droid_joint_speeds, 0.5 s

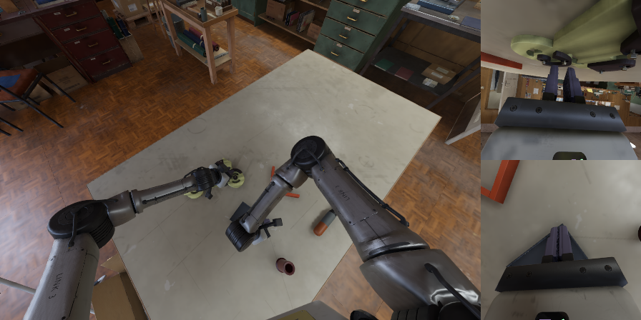R joints 70 12 -128 118 65 -104 21, 270 -137 32, 11 -64 -76, -99 -16 0, 2. L joints 66 21 -104 89 42 -28 -147, 525 -47 45, 35 -60 -72, 87 50 0, 13. Torso joints 361. Base. Head -16 62. Camera 222 -18 731, 45 -13 -88, -27 -96 0

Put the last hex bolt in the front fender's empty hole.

[0.21, 0.39, 0.38, 0.09, 0.12, 0.63, -0.79, 1.00, 0.09, 0.29, 0.16, 0.34, 0.39, -0.40, 0.52, 0.79, 0.000, 0.000, 0.000, 0.000, 0.00, 0.00]
